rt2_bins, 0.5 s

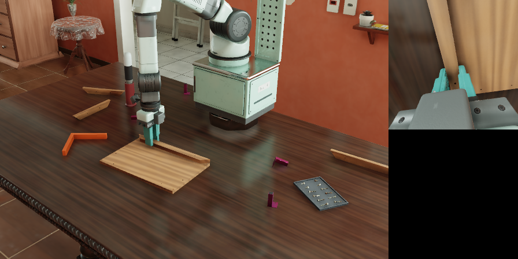R 362 -87 28, 0 0 -100, 100 10 0, 23. Camera 1365 983 815, -67 -58 -46, -65 76 0

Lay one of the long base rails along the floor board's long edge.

0 128 128 126 128 128 128 255
